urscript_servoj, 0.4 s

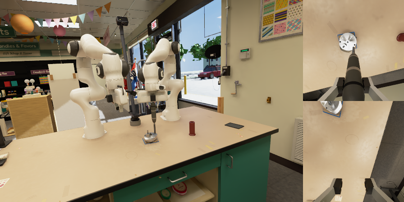R joints 4 -9 11 136 5 53 -85, 521 -229 1050, 0 4 -100, 99 12 0, 42. L joints 53 -3 -8 136 -1 46 -155, 411 14 1003, 1 0 -100, 34 94 0, 32. Camera 1318 -375 1227, -91 38 -18, 40 91 -7
servoj([0.0652, -0.1620, 0.1967, 2.3700, 0.0803, 0.9207, -1.4821]) # right
rq_move(122) # right
servoj([0.9204, -0.0468, -0.1427, 2.3754, -0.0108, 0.8040, -2.7054]) # left
rq_move(154) # left

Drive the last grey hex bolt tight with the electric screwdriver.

servoj([0.0648, -0.1624, 0.1995, 2.3700, 0.0718, 0.9209, -1.4718]) # right
servoj([0.9209, -0.0236, -0.1397, 2.3744, -0.0062, 0.7822, -2.7050]) # left
rq_move(187) # left
